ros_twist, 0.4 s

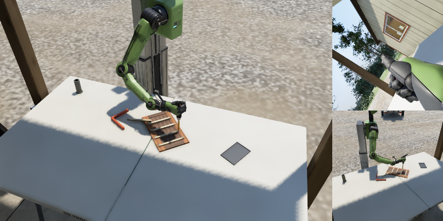R 483 -319 215, 56 81 14, 81 -58 7, 0, tips 65 95 80, 23 34 63, 5 31 58, -12 30 57. Base. Camera 1180 -1316 1197, -50 57 -65, 76 65 -1

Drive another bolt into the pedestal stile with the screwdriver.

twist: {linear: {x: -0.001, y: 0.002, z: -0.004}, angular: {x: 0.00, y: -0.01, z: -0.01}}
gripper: {position: 0.000}
thumb: {thumb_x: 0.000, thumb_y: 0.000, thumb_z: 0.000}
index: {index_x: 0.000, index_y: 0.000, index_z: 0.000}
middle: {middle_x: 0.000, middle_y: 0.000, middle_z: 0.000}
ring: {ring_x: 0.000, ring_y: 0.000, ring_z: 0.000}
cmd_vel: {linear: {x: 0.000, y: 0.000}, angular: {z: 0.000}}
